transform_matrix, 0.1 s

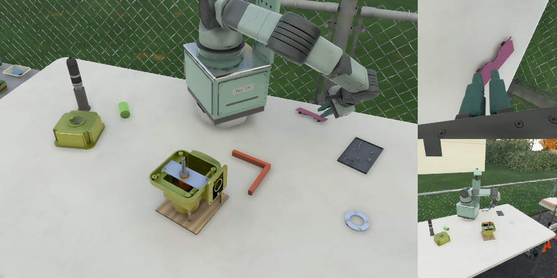R -280 223 61, -1 -58 -81, -1 -81 58, 12. Camera 514 995 810, -32 -69 -65, -91 42 0
matrix: 1.000 -0.014 -0.008 -0.280 -0.016 -0.811 -0.584 0.223 0.002 0.584 -0.812 0.061; gripper: 0.012

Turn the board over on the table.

matrix: 0.984 -0.138 -0.115 -0.279 -0.180 -0.767 -0.616 0.224 -0.003 0.627 -0.779 0.061
